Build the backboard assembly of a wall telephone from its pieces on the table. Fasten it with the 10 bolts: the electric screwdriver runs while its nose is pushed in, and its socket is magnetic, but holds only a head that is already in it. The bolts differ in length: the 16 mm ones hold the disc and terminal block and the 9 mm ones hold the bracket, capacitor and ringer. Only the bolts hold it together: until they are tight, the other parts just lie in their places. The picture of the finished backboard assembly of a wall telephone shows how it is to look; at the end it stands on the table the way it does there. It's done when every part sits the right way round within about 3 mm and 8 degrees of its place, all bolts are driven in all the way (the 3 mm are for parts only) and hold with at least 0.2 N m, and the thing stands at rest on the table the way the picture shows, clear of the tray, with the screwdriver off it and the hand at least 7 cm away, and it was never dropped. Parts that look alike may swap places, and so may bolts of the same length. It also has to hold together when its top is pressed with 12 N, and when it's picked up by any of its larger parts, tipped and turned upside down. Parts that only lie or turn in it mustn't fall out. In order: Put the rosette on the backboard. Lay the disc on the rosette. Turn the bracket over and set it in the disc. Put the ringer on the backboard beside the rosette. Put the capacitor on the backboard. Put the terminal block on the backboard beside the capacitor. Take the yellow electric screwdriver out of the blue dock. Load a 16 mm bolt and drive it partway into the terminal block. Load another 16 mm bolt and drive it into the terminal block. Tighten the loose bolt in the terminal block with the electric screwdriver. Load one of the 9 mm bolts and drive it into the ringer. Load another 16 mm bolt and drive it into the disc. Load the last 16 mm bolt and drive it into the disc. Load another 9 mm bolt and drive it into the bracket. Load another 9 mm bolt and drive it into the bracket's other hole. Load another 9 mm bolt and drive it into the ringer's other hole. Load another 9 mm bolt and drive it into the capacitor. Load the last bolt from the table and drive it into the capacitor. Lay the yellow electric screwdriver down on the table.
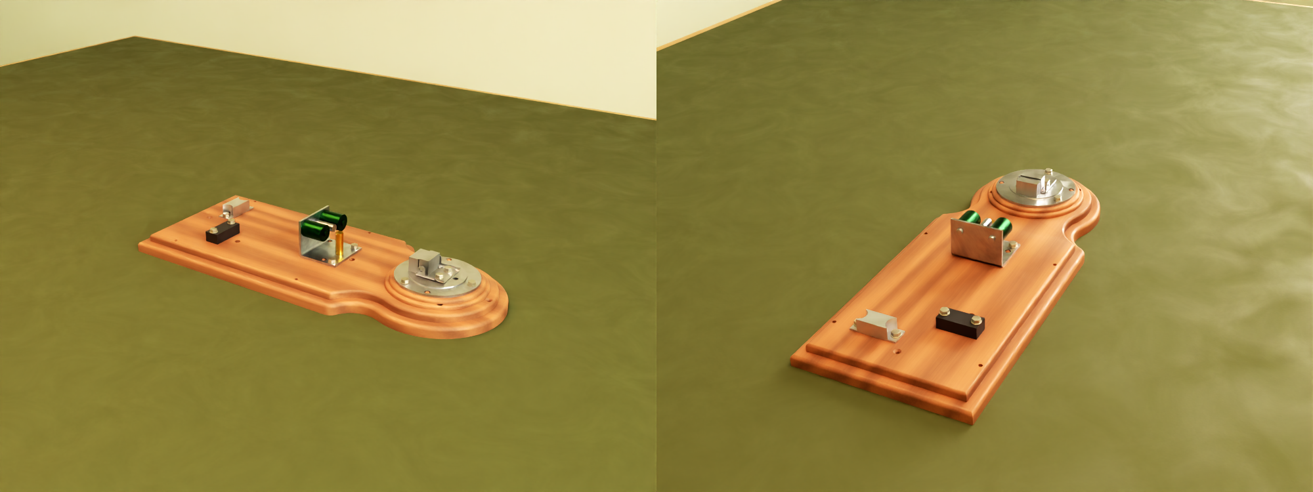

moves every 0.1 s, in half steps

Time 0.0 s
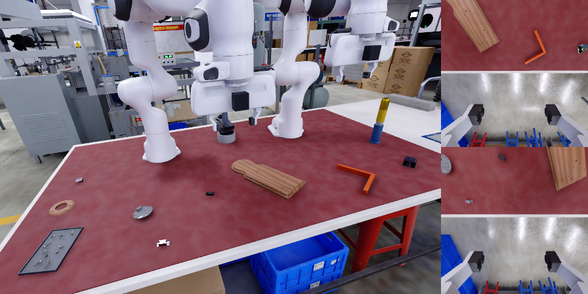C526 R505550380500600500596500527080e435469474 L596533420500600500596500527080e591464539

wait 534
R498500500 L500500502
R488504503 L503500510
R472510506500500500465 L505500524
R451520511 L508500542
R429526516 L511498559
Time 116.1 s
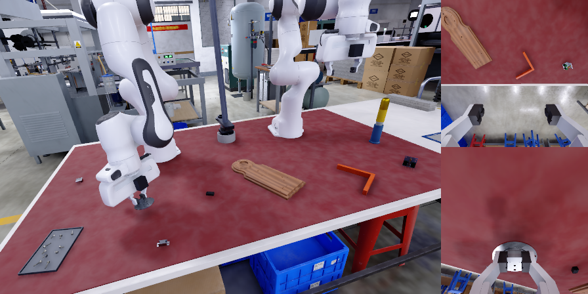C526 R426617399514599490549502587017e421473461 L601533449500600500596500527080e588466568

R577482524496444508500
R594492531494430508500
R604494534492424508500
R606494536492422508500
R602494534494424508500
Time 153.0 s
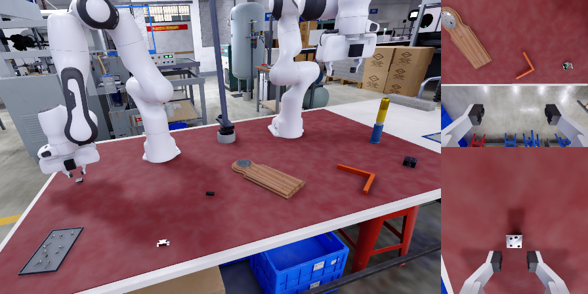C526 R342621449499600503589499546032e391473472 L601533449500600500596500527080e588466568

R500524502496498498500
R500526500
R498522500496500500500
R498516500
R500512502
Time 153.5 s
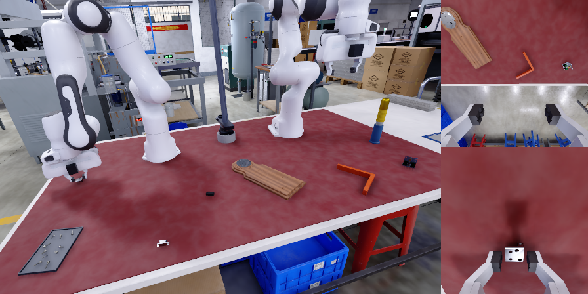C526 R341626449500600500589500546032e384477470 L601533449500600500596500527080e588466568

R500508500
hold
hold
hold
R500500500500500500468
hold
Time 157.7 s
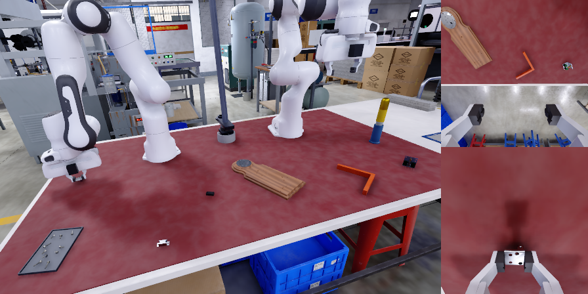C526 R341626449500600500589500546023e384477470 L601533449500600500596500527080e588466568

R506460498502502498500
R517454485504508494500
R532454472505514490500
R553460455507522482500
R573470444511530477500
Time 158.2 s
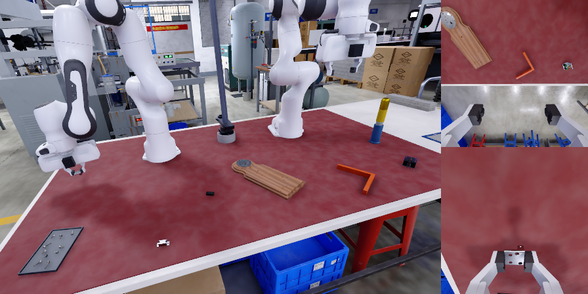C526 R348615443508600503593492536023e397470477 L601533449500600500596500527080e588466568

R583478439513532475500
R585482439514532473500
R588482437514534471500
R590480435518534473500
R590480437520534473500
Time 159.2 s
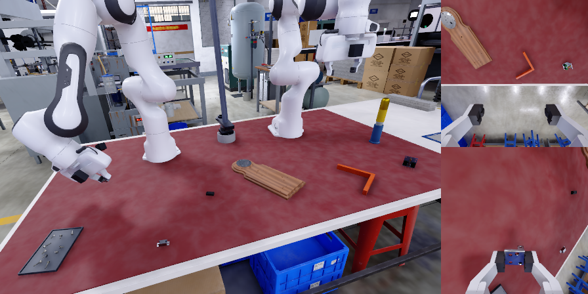C526 R395605413556581518581452466023e405470469 L601533449500600500596500527080e588466568

R590482461529528476500
R594482462533528476500
R598482468535526476500 L492504496498498504500
R601482472535524476500 L482512493497496510460
R597482478535522478500 L461524486495492520460
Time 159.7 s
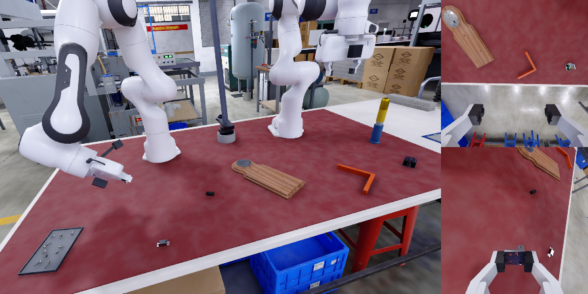C526 R420600404575562524559453434023e407473462 L599534448497600499596503528078e588466567

R593484485535522478500 L443536477494488528460
R596480490537520478500 L426548470494486536472
R600480494539518478500 L418552465492484543500
R604478498541516478500 L412554463493482547500
R604478500543514477500 L410552461493482548500
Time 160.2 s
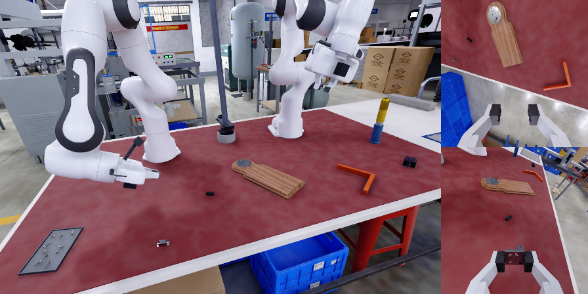C526 R443595402587540527541470414023e409476456 L582544441469595492587532538035e591465560

R605478506543512477500 L410554463495484548500
R603478512543512479500 L410554465495484548500
R603482516543510479500 L414554467497484546500
R601484516543506479500 L418554467499486546500
R603484518543504479500 L418552467501488546500
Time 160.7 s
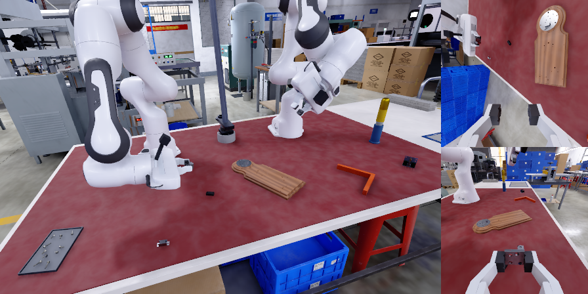C526 R472589406595510530529504405023e414480450 L557560431432571481556567548035e592464542

R607478520543504479500 L414552467501488548500
R612476524545500479500 L414552467501490550500
R612476528545498479500 L414552467503490548500
R602478526539498482500 L420546469503492544500
R583482521533498484500 L426538472502494536500
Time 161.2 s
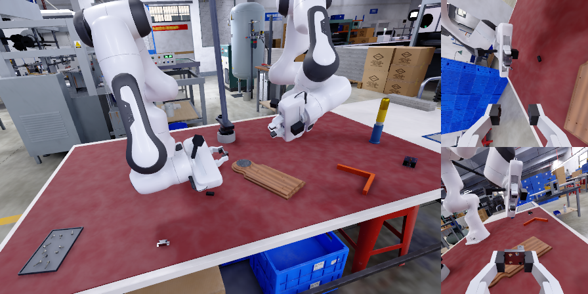C526 R498584412594485530533533412023e420486443 L537572423412541476523582553035e586470518

R559490515525498489500 L441530477502496526500
R539494512518500493500 L451520485501498514500
R520496505510500495500 L467512490500498506500
L478506495
L490504497
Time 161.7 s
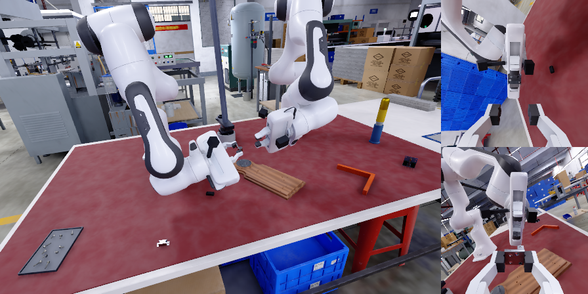C526 R510581415592473528538545419023e423489439 L523578418407526474508583554035e582475508

hold
hold
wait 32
L496502498
L490504497
L480506495
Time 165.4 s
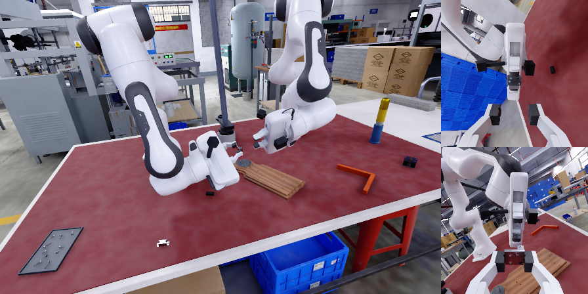C526 R510581415592473528538545419023e423489439 L522579418407526474509583554035e581475507

L474506494
L469508492498500498500
L469510492
L475508491
L486504493
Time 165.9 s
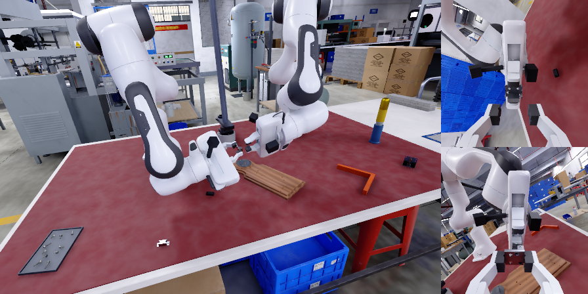C526 R510581415592473528538545419023e423489439 L515581416407527474509584554035e579477504

L492500496
L496502500
hold
hold
hold
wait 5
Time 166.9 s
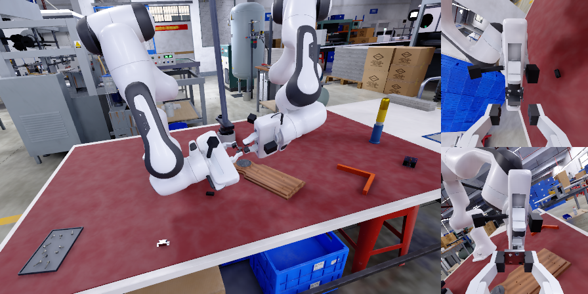C526 R510581415592473528538545419023e423489439 L514581415407527474509584554035e578478504

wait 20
L498500500
L496500500
L494502498
L490502499
L488504499
L486502497
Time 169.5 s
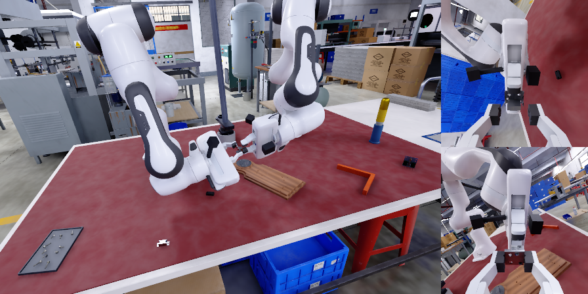C526 R510581415592473528538545419023e423489439 L512582415407527474509584554035e577478503

L486504497
L488502499
L494502498
L498500498
L498502498
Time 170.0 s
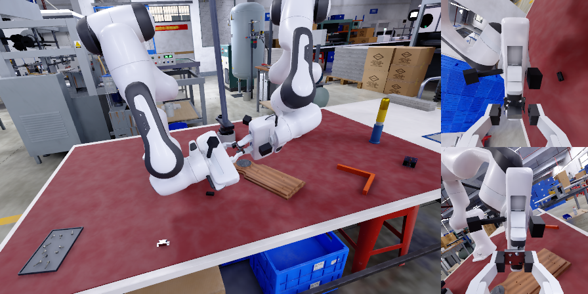C526 R510581415592473528538545419023e423489439 L509582414407527474509584554035e576479502

L498502500502500500465
L500500500
hold
hold
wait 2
L500500500500500500500
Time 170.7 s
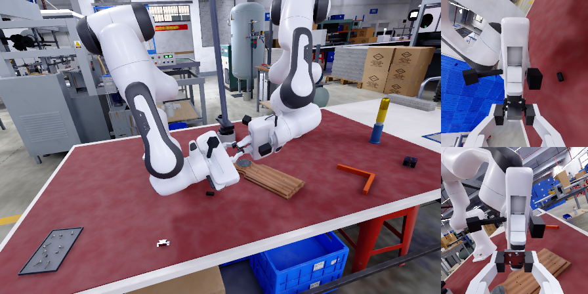C526 R510581415592472528538545419023e423490439 L509582414407527474509584554026e576479502

hold
hold
hold
hold
hold
hold
hold
hold
hold
hold
hold
R500500500498500500500
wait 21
R500500500500500500514
R500500500500500500510
hold
hold
hold
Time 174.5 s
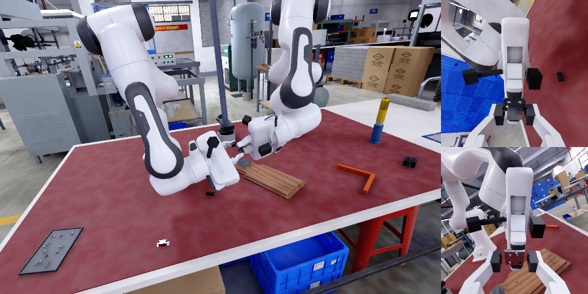C526 R510581415592472528538545419033e423490439 L509582414407527474509584554026e576479502

R496502498
R490502499
R484504497
R476506495
R465510490
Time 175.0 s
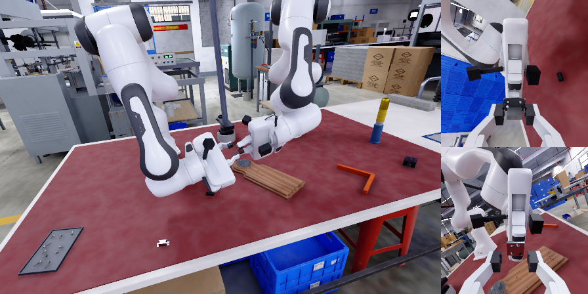C526 R506583414592473528538545419033e422490439 L509582414407527474509584554026e576479502

R453510487
R443508487
R429506488 L500504504500500496500
R411500491 L503510514503500488500
R403496492 L504520532507500476500
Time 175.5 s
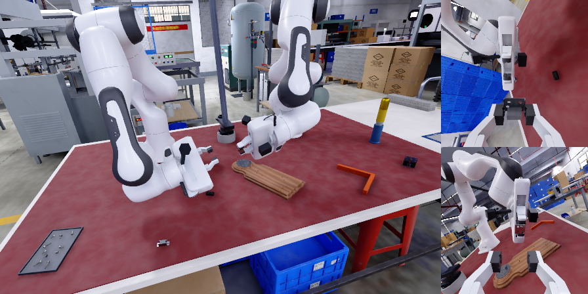C526 R487584411592473527537545419033e415490439 L510584416409533474514582555026e576479503

R401492492 L507532554510502459500
R407492493 L506544574513502445500
R420492495 L509552588516500435500
R440494497 L511554591518500433500
R462496498 L513548581516502435500
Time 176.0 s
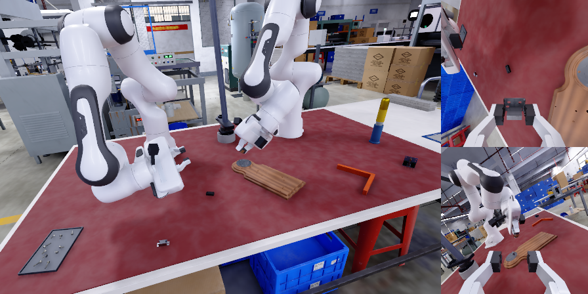C526 R466582410592473527537545419033e406488441 L513596437438576483551556565026e572474513

R476498499 L514544571513502441500
R488498501 L510540566511502447500e464498530
L508538564509502451500
L508536562509502453500e462500534
L510546566511500453500
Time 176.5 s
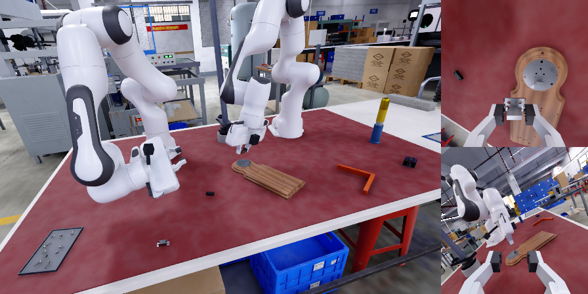C526 R464582410592472528538545419033e405488442 L515606454478597495570520568026e564473521

L510554562511502455500
R500500500 L513554543508502465500
L509546522503502480500
L506536508502500492500
L502526502
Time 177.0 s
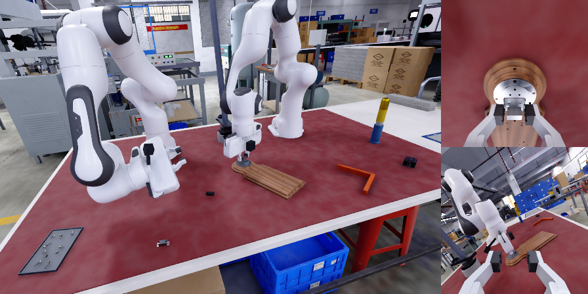C526 R464582410592472528538545419033e405488442 L517619461500600500573500569026e553478523

L500514498
L500506500
hold
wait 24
L502502498
hold
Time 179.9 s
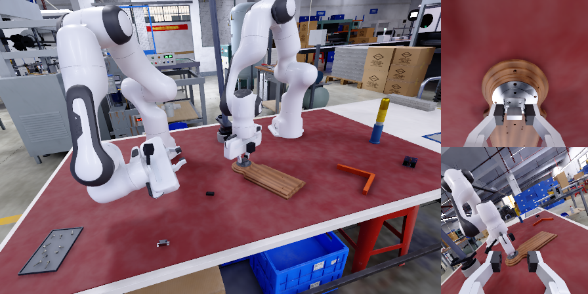C526 R464582410592472528538545419033e405488442 L517620461500600500573500569026e551479521

L504504498
L504506498502500502500
hold
L502504498
L500502500
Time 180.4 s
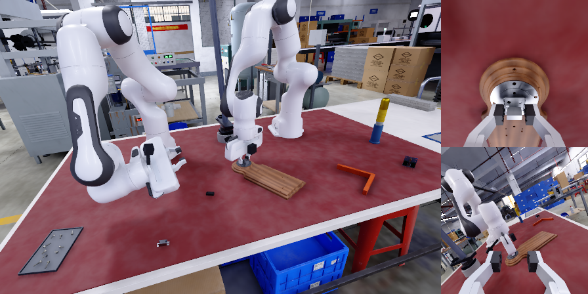C526 R464582410592472528538545419033e405488442 L518621461499600501573500569026e551480520

hold
hold
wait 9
L500502500
L500506498
L500508498
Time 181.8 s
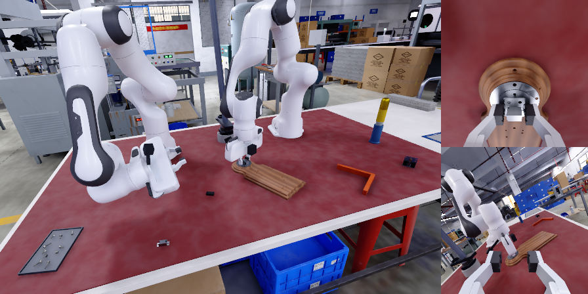C526 R464582410592472528538545419033e405488442 L518622461499600501573500569026e551480519

L502508498
L502508498
hold
L502506500
hold
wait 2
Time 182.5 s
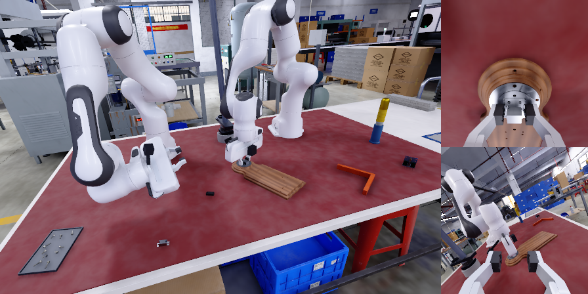C526 R464582410592472528538545419033e405488442 L518623461499600501573500569026e551481519

hold
hold
hold
hold
hold
hold
Le507502488
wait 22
L502502498
hold
L502502498500500500514
